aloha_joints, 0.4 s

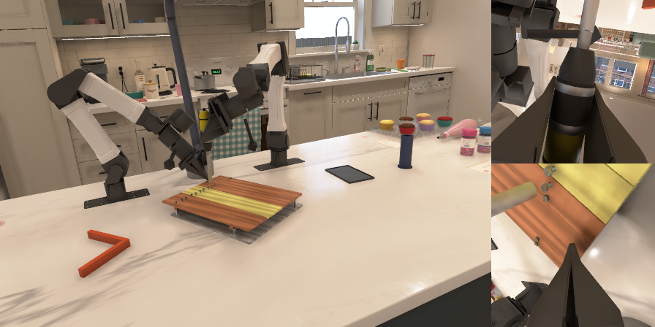R joints 79 -24 153 11 100 -79, 184 -34 53, 29 59 -76, -32 -69 -66, 0. L joints 42 -2 111 29 30 -44, 241 -41 191, -33 -87 -37, 93 -36 1, 32. Camera 1169 -317 412, -88 38 -30, 41 91 -7
[0.732, -0.041, 1.930, 0.511, 0.520, -0.771, 0.42, 1.379, -0.422, 2.673, 0.193, 1.739, -1.386, 0.00]

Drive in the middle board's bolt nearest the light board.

[0.735, -0.028, 1.930, 0.504, 0.529, -0.759, 0.29, 1.379, -0.422, 2.673, 0.193, 1.739, -1.387, 0.00]
